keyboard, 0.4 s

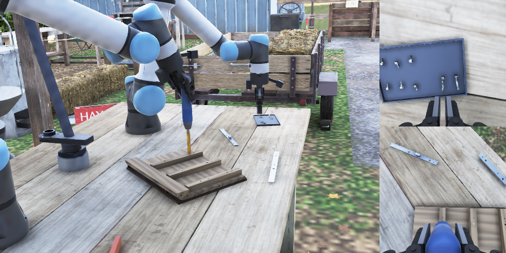R -25 294 1283, 35 91 23, 58 -1 -82, 32. L 268 455 1690, 0 100 0, -14 0 -99, 6. Camera 524, -1 30 96, 100 5 0

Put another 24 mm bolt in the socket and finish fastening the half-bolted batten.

R> x10 L> d8 f26 s1 z2
